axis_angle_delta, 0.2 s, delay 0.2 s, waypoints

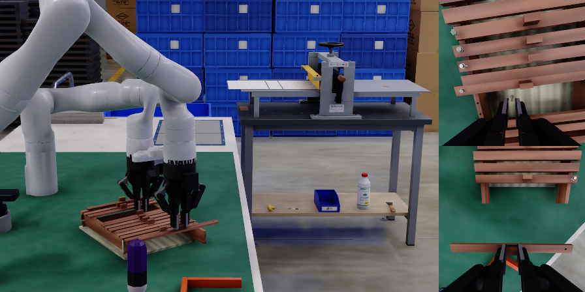R 523 -264 129, -1 0 -100, 82 57 -1, 17. L 405 24 66, 0 1 -100, -89 -46 0, 11. Camera 585 -1731 669, 2 97 -24, 100 -2 0

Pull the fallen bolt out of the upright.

right position: 0.0 0.0 0.0; gripper: 1.1
left position: 0.0 -0.1 -1.5; rotation: -0.25 -0.08 0.97 0.5
